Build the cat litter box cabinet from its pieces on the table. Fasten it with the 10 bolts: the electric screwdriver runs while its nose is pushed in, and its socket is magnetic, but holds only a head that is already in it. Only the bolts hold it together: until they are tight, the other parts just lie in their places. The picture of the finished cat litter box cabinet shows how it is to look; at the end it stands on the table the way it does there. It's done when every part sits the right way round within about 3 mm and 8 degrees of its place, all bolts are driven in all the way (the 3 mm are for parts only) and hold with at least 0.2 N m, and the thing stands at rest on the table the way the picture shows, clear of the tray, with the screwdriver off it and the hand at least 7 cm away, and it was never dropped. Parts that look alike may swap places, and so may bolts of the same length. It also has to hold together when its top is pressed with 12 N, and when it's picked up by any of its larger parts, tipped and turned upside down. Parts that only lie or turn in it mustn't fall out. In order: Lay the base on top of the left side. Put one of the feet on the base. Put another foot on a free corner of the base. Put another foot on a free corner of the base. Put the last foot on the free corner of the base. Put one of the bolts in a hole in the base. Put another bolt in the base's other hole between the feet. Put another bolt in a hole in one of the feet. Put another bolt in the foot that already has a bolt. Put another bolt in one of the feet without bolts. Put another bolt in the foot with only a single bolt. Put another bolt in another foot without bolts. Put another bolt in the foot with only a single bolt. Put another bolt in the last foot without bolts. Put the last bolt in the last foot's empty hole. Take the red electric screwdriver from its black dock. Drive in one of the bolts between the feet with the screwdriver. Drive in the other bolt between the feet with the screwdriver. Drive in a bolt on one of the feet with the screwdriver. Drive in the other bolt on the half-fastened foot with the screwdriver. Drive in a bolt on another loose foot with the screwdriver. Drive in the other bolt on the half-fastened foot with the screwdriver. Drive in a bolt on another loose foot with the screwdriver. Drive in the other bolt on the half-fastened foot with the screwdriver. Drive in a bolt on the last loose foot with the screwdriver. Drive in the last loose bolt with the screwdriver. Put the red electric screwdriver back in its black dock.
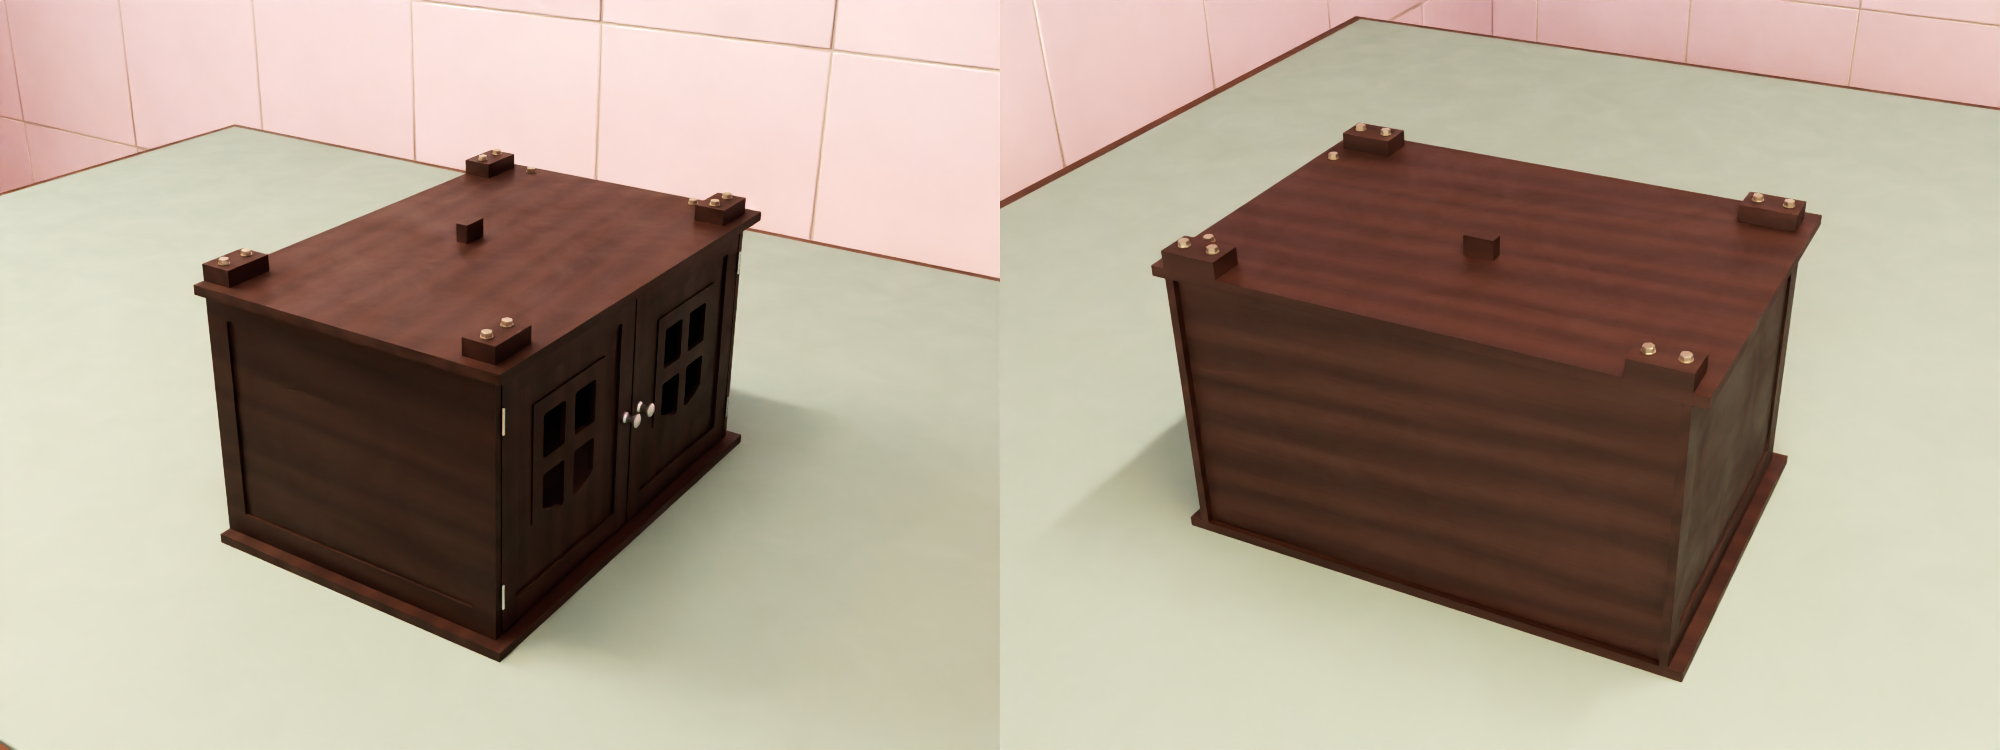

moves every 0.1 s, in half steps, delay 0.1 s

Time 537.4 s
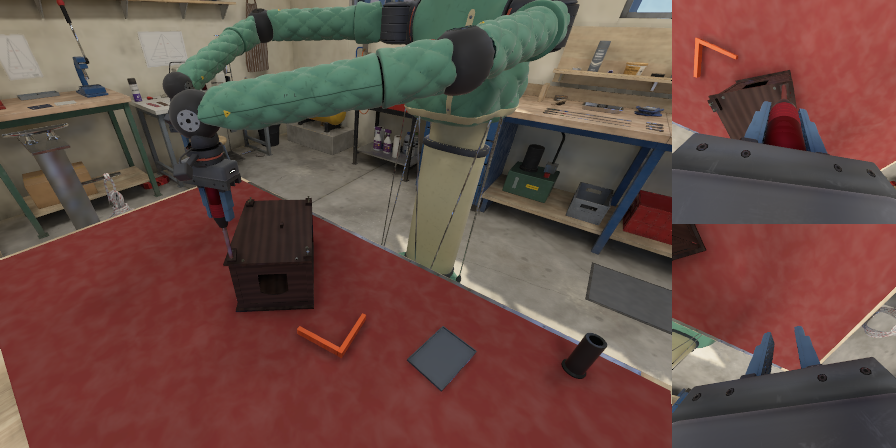C534 R377599508500600500400500492030e428504618 L437591391502600497406503535037e561514413

L503502505
hold
L504504507
hold
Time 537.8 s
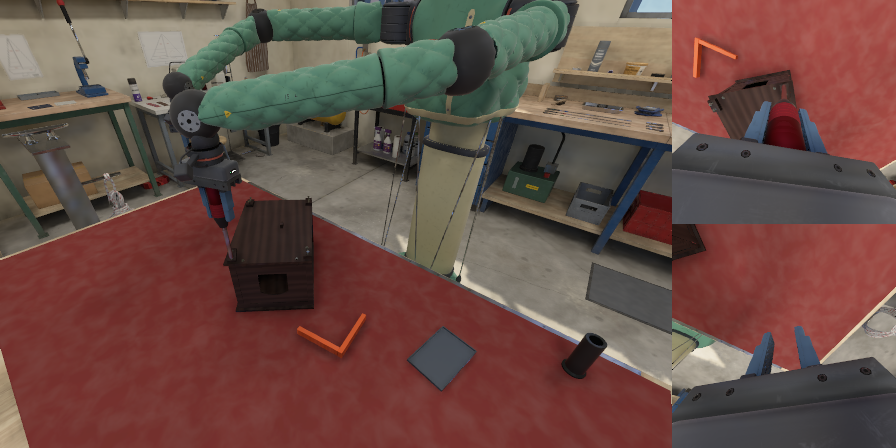C534 R377599508500600500400500492030e428504618 L437591391502600498406502535037e562514412

L504502511
hold
L502502511
L500504510
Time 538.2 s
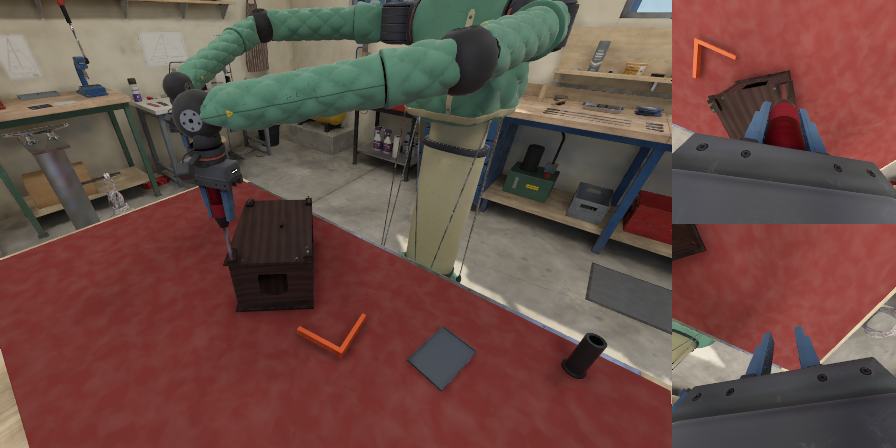C534 R377599508500600500400500492030e428504618 L438591392501600497406502535037e563513411

hold
L500502510
L498502510
hold
